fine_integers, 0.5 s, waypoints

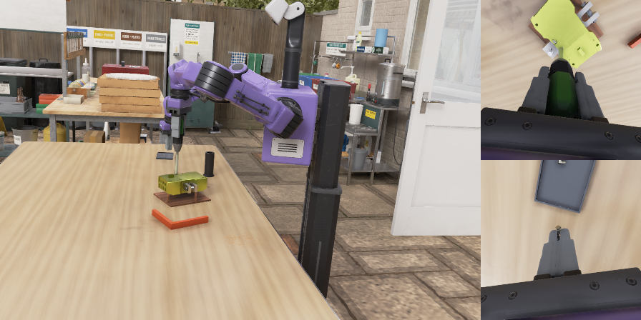R 555 -332 831, 12 -17 -98, -82 -57 0, 2. L 428 111 993, 1 1 -100, 26 97 1, 32. Base. Camera 133 1656 1320, 4 -97 -25, -100 -6 7
55529,-33162,83120,26863,-14018,2872,178,42760,11135,99332,4128,31077,98,3215,0,0,0

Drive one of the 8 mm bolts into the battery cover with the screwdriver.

54137,-29283,84006,19054,-20889,3754,378,42786,11124,98847,4184,31117,87,2615,-25,0,-10
